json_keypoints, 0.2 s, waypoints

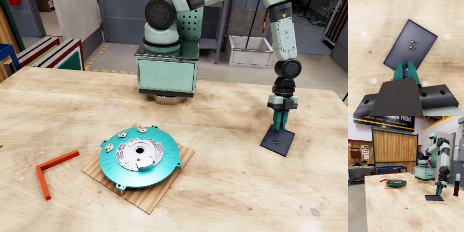R 212 469 35, 36 7 -93, 21 -98 1, 13. Camera 916 107 600, -78 -6 -62, -11 99 3
{"arm": {"points": [168.6, 460.3, 146.6, 209.0, 484.9, 35.0, 215.8, 452.5, 35.3]}}

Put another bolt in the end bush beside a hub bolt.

{"arm": {"points": [168.6, 460.2, 140.6, 209.0, 484.9, 29.0, 215.9, 452.5, 29.3]}}
